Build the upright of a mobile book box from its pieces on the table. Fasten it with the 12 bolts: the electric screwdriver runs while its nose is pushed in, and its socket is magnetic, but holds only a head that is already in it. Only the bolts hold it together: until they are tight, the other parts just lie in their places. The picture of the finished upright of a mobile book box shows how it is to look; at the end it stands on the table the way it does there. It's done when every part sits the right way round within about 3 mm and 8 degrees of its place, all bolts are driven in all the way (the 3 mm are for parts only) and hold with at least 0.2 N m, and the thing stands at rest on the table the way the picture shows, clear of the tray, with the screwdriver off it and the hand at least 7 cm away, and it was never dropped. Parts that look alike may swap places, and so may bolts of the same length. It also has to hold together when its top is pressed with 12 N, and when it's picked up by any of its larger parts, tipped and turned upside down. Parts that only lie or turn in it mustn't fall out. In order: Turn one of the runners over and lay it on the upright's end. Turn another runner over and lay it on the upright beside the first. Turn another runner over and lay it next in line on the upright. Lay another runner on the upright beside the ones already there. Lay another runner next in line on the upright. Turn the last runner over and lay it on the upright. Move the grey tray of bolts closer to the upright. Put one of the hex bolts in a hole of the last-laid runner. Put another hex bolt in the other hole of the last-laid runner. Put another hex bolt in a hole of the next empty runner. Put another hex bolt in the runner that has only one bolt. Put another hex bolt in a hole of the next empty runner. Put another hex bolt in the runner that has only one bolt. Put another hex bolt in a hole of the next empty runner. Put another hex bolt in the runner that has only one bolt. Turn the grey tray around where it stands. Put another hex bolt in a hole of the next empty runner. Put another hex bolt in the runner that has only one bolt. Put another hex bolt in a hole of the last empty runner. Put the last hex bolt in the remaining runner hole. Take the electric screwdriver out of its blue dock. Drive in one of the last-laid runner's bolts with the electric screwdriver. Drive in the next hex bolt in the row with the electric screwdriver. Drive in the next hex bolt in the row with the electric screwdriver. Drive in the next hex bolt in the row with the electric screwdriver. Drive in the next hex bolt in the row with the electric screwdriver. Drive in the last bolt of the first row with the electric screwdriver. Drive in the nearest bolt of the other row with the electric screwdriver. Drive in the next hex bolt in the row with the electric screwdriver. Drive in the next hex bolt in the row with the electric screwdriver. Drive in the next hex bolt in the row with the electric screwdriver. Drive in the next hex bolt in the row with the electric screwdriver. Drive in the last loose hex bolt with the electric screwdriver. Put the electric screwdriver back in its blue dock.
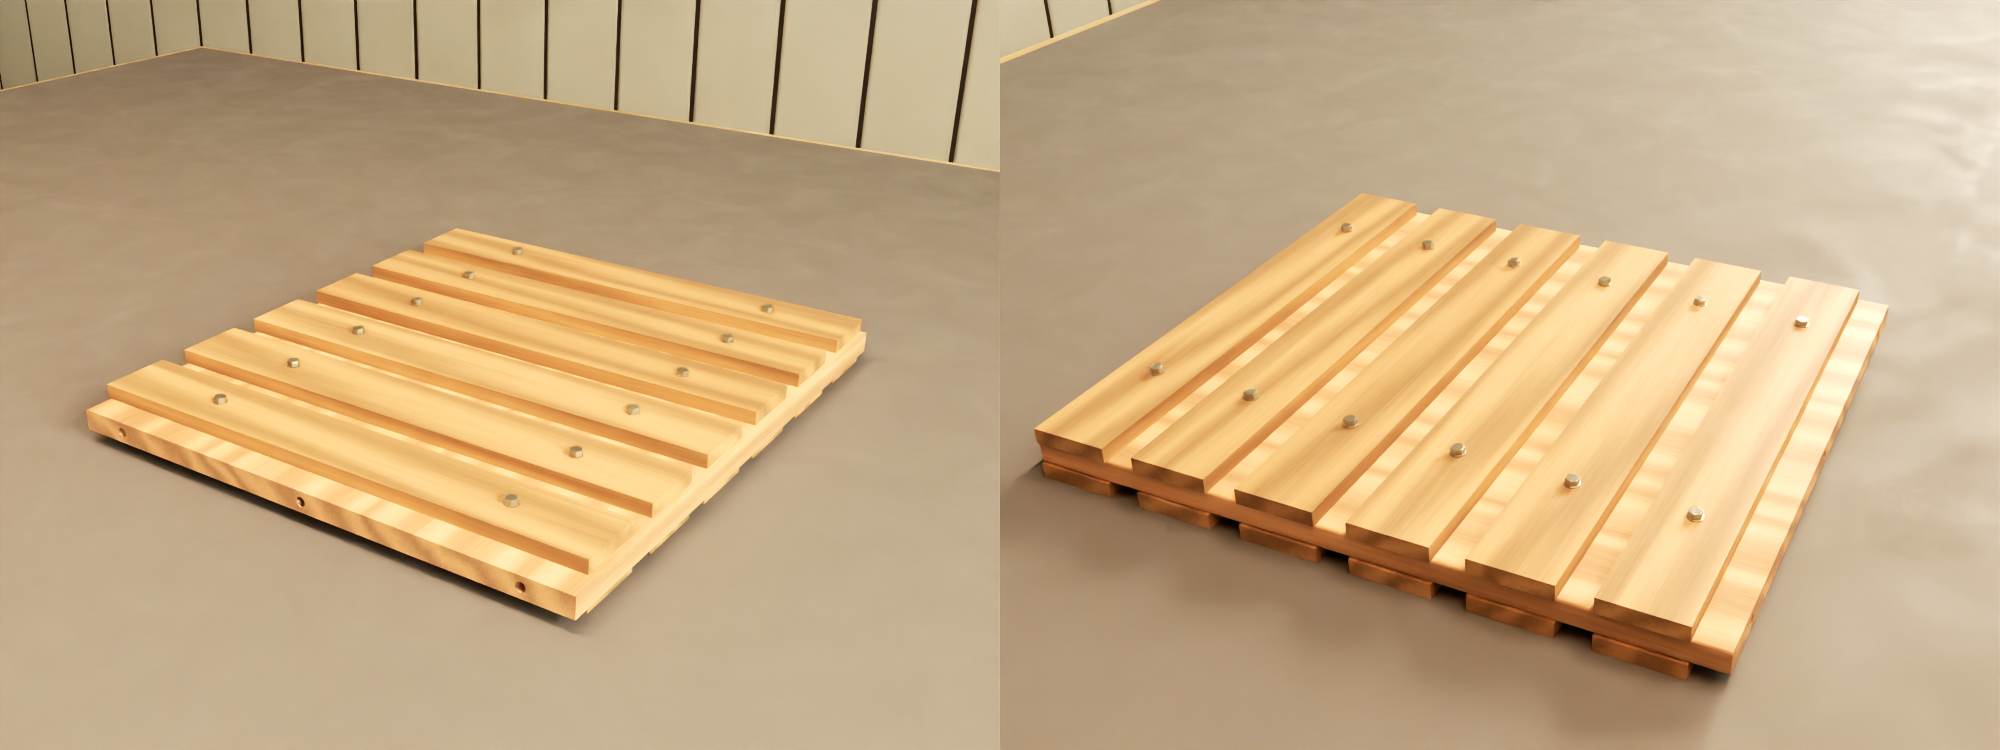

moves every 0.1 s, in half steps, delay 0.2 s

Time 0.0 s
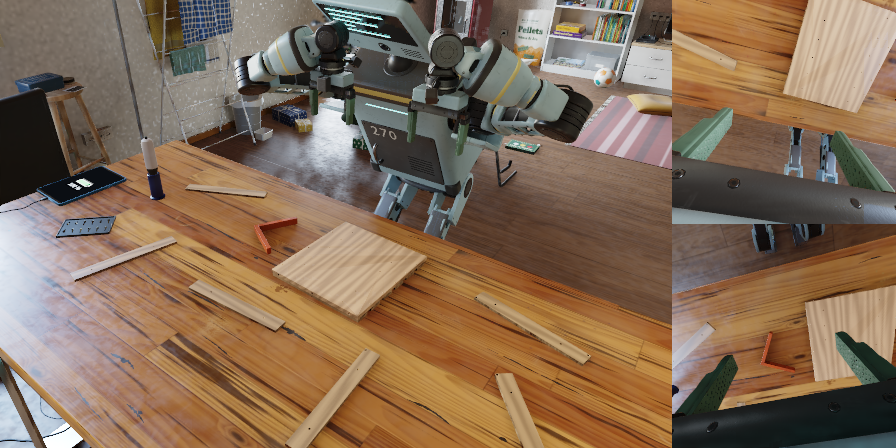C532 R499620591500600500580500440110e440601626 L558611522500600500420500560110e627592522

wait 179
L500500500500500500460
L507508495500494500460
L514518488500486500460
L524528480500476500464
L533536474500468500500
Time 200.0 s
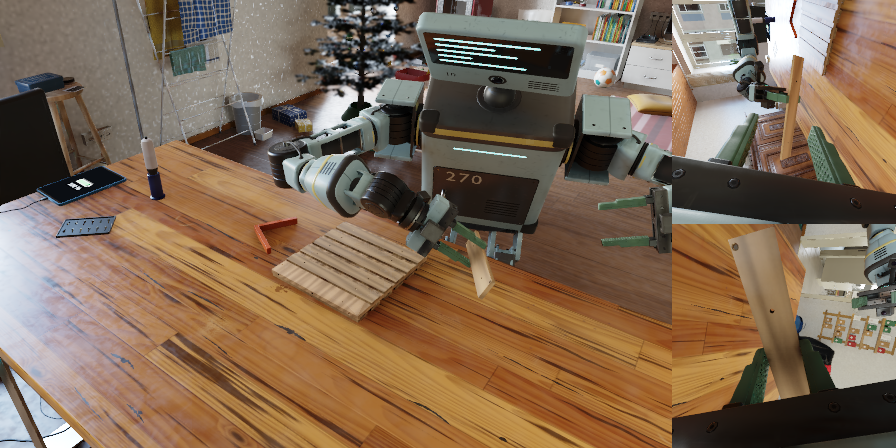C532 R575637458587540473546413518035e475627529 L623617451407524528511591460056e725627488

R561454532474496475500 L490486500489502537500e500520502
R560454530476496475500 L477484502492502531500
R558454529476496475500 L448478505495500517500
R552460528478498478500 L427480509
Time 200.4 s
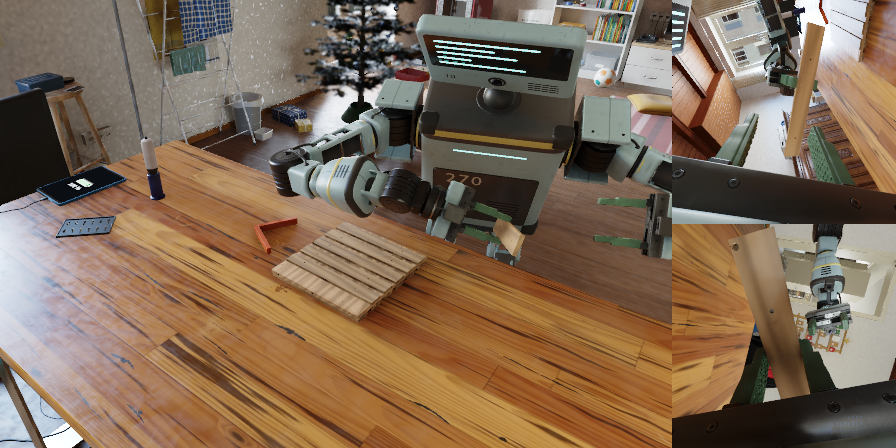C532 R589627464594518471528411536035e477632527 L619614451404502529488587453056e725632488

R539468522483500483500 L435488512
R526480515488500488500 L457496512
L480500508
R504498501
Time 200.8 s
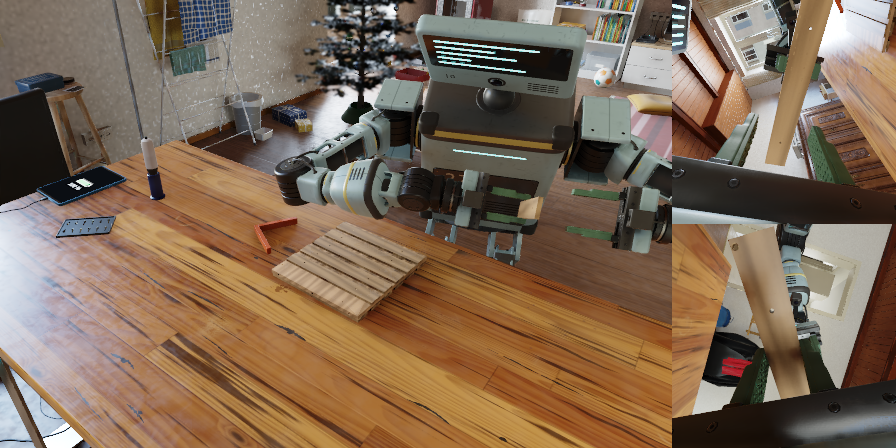C532 R598620469595500470515414549035e480635524 L606611453404500529485587452056e718634482

L500500500
hold
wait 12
L485500503
L466502510
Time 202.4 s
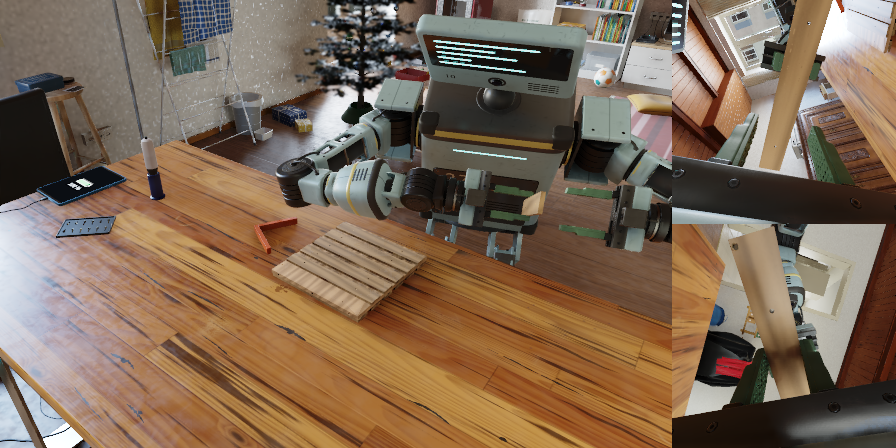C532 R598620469595500470515414548035e480635524 L606611453404500529486587452056e718634481

L457502514498502500500
L457500512
L466500510
L474500507500500502500
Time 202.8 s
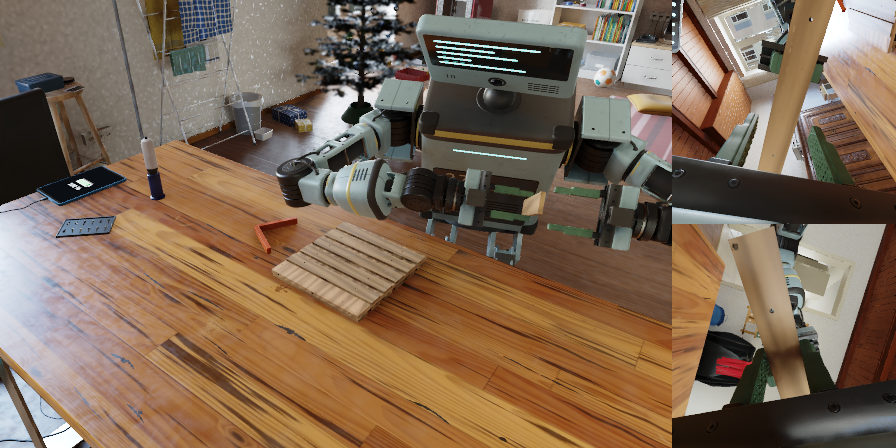C532 R598620469595500470515414548035e480635524 L598612456405500530485586451056e713635478

L483500505
L489500502
L496498501
hold
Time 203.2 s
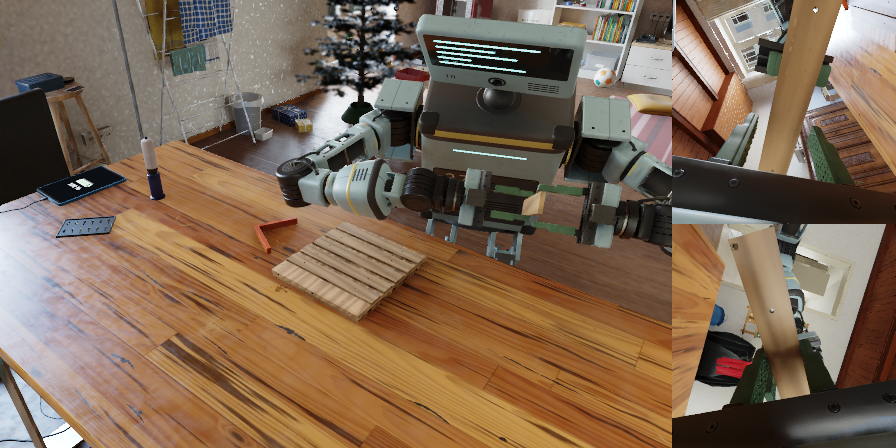C532 R598620469595500470515414548035e480635524 L593612457405500530484586451056e710636476

L500500500
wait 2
L500500500500500500460
L500500500500500500460
L500500500500500500460
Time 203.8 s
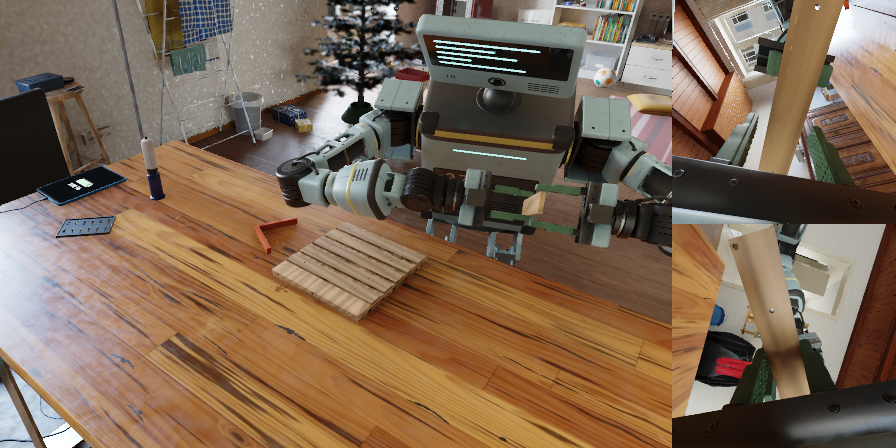C532 R598620469595500470515414548035e480635524 L593611457405500530485586451054e710636476

L500500500500500500490
L500500500500500500490
L500500500500500500490
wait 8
R500500500500500500515
hold
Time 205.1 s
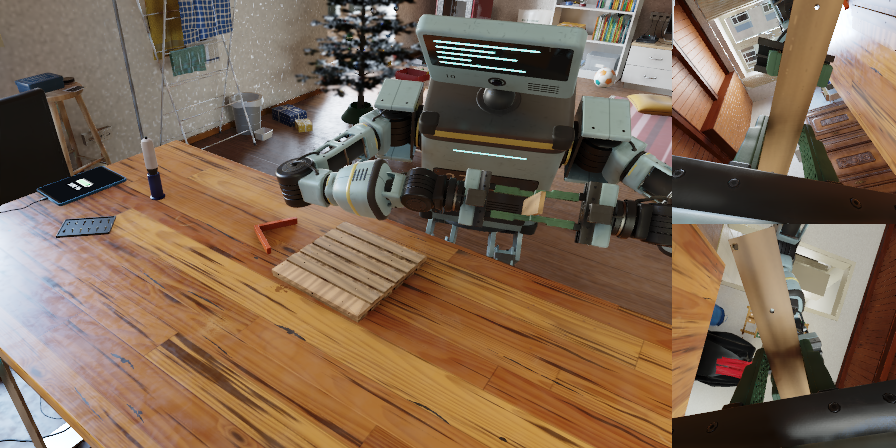C532 R598620469595500470515414549035e480635524 L593611457405500530485586451035e710636476

hold
hold
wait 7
R496500501 L502500500
R476500508 L515500497
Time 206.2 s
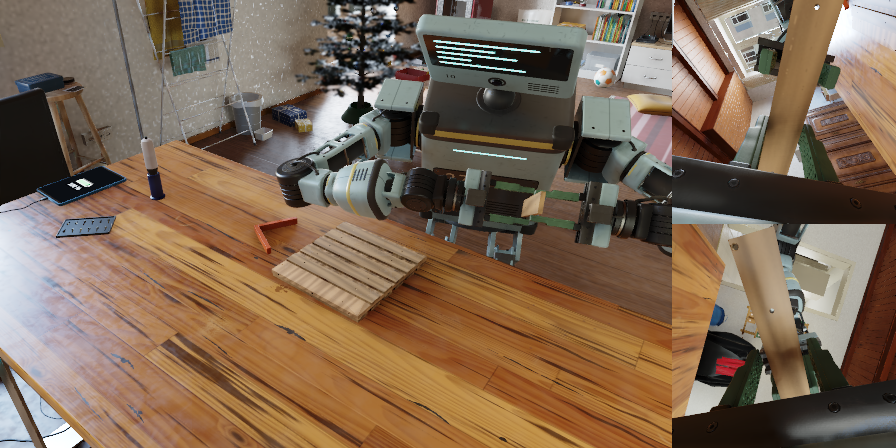C532 R598620469595500470515414549050e480635524 L593612457405500530485586451035e710636476

R452500515 L528500491
R429500521 L532500490
R418500525e471550568 L528500491
R428502523 L517500495
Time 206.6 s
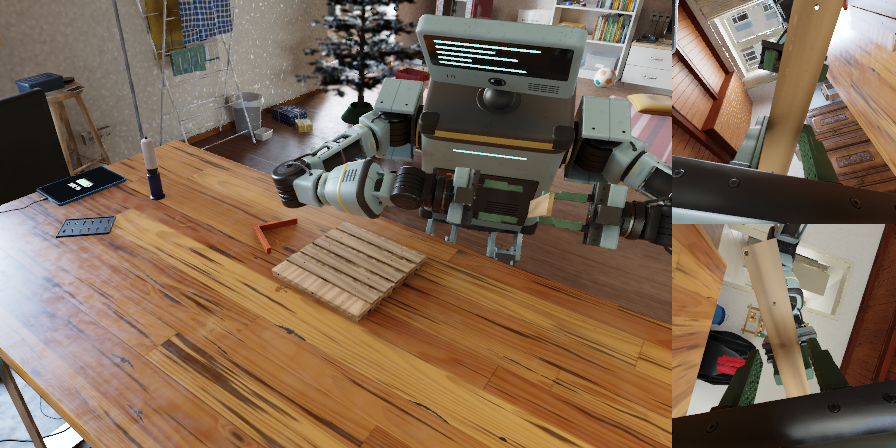C532 R586619473595500470516414548050e476640532 L599612455404500529485586451035e713636478

R446502516e490540545
R472500509
hold
R500500500
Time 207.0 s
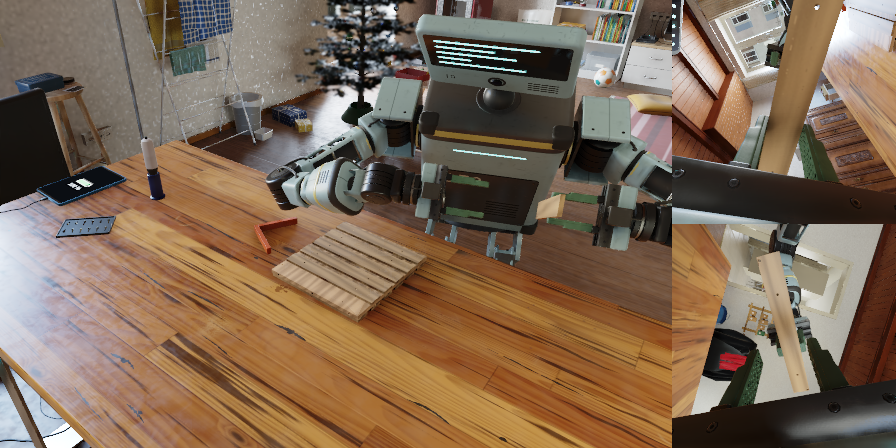C532 R577620476595500470515414548050e472648542 L600612455405500530485586451035e714636479

hold
hold
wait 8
R491502502501502504500 L494506501497500495500
R479506504504504511500 L486518499489500492500e493486493
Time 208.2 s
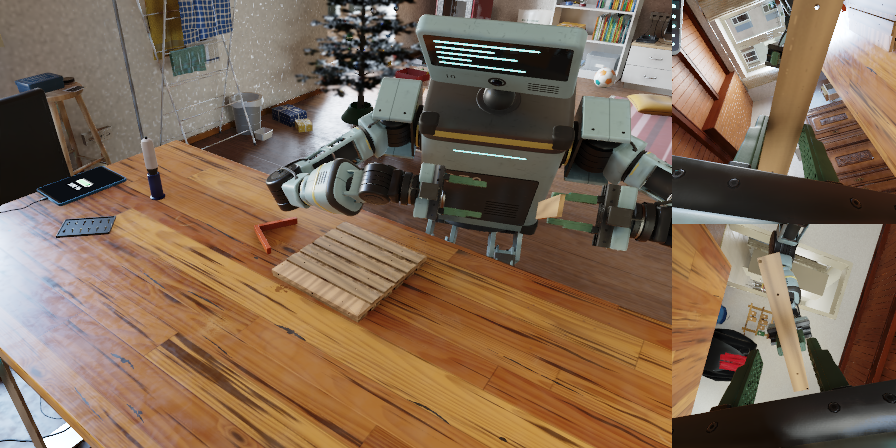C532 R577620476595500470515414549050e472648542 L600612455405500530485586451035e714636479

R462512507506506522500 L477530502482502486500
R449516511509510528500 L471538503477502481500
R443518512511512530500 L467546502473502479500
R441516513510512532500 L465548502472504476500
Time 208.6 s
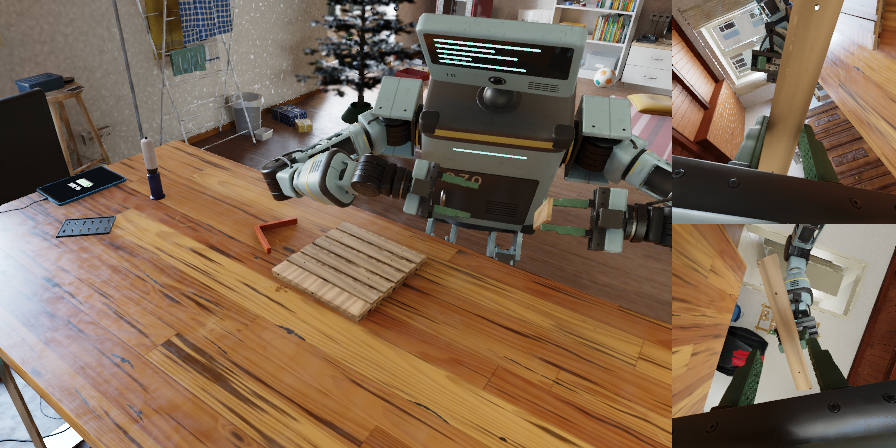C532 R569622477593515466530415544050e467640548 L596618455405512530492581441035e711633476

R441518513510512534500 L465548502472504476500
R441516513510512532500 L467546502474506477500
R438516515510514532500 L467546504474508477500
R436516516510514534500 L467546502472508476500
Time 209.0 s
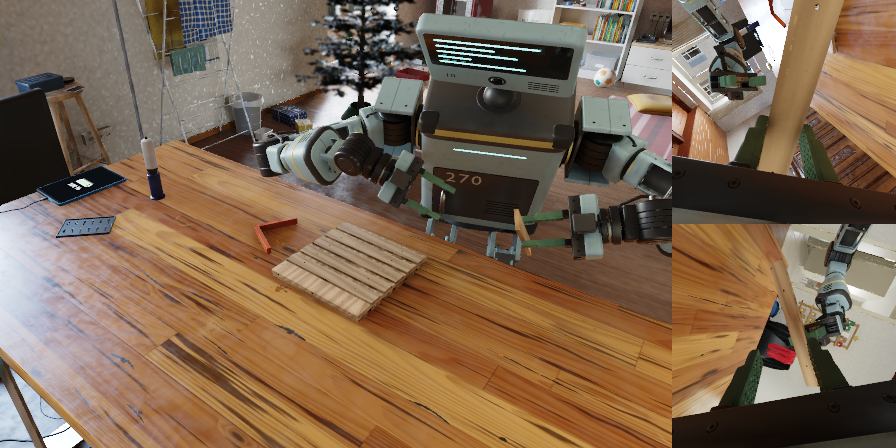C532 R556626480583539460553422534050e462630557 L588628456411534529502567426035e705629471

R438516515510512532500 L467546502474508477500
R438516515510512532500 L467546502474510477500
R438516515510512532500 L469544500476510477500
R438514515510512534500 L469544500476512477500
